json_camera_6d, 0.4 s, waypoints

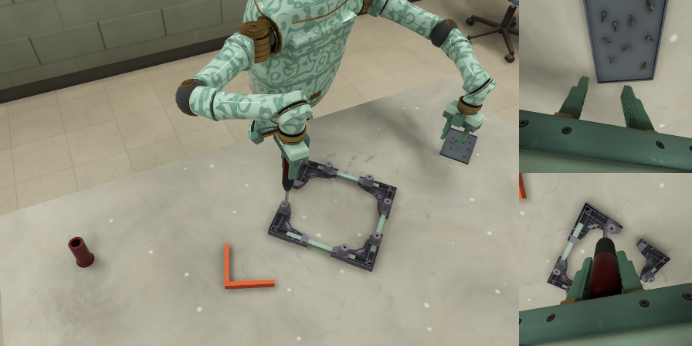R 78 -9 1163, 1 66 76, -37 -70 61, 32. L 638 -110 1466, -10 73 67, 67 55 -50, 46. Base. Camera 1086, 0 -66 -75
{"right": {"position": [0.078, -0.009, 1.163], "rotation": [-0.929, 0.286, -0.233, -0.369, -0.699, 0.613], "gripper": 0.032}, "left": {"position": [0.638, -0.110, 1.466], "rotation": [0.738, -0.397, 0.546, 0.667, 0.554, -0.498], "gripper": 0.046}, "base": [0.000, 0.000, 0.000]}

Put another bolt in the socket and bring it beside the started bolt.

{"right": {"position": [0.079, -0.007, 1.166], "rotation": [-0.929, 0.286, -0.233, -0.369, -0.700, 0.612], "gripper": 0.000}, "left": {"position": [0.667, -0.112, 1.481], "rotation": [0.982, -0.131, 0.135, 0.188, 0.733, -0.654], "gripper": 0.046}, "base": [0.000, 0.000, 0.000]}
